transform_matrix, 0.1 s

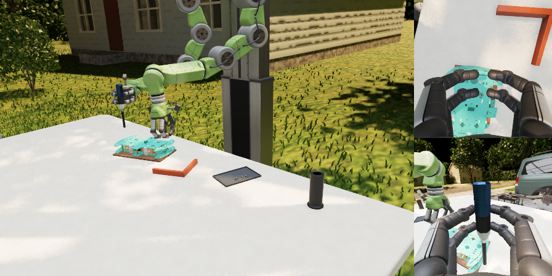R 517 -199 221, 69 73 1, 73 -69 -1, 21, tips 18 -19 145, 18 18 145, -18 19 145, -18 -18 144. L 495 89 89, -4 9 -100, 88 47 1, 13, tips 19 15 131, 18 -14 131, -18 -14 131, -18 14 131. Base. Camera 1262 1208 550, -63 -70 -33, -73 68 -5
right matrix: -0.005 0.728 0.686 0.517 -0.014 -0.686 0.727 -0.199 1.000 -0.006 0.014 0.221; gripper: 0.021; thumb: 0.018 -0.019 0.145; index: 0.018 0.018 0.145; middle: -0.018 0.019 0.145; ring: -0.018 -0.018 0.144
left matrix: -0.470 0.882 -0.036 0.495 0.877 0.472 0.088 0.089 0.095 0.010 -0.995 0.089; gripper: 0.013; thumb: 0.019 0.015 0.131; index: 0.018 -0.014 0.131; middle: -0.018 -0.014 0.131; ring: -0.018 0.014 0.131
base: 0.000 0.000 0.000

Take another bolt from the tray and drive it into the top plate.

right matrix: -0.003 0.801 0.599 0.516 -0.015 -0.599 0.800 -0.148 1.000 -0.007 0.014 0.222; gripper: 0.006; thumb: 0.018 0.006 0.134; index: 0.017 -0.017 0.126; middle: -0.019 -0.017 0.127; ring: -0.019 0.019 0.122
left matrix: -0.683 0.729 -0.038 0.489 0.727 0.684 0.063 0.125 0.072 0.016 -0.997 0.090; index: 0.018 -0.014 0.130; middle: -0.018 -0.014 0.130
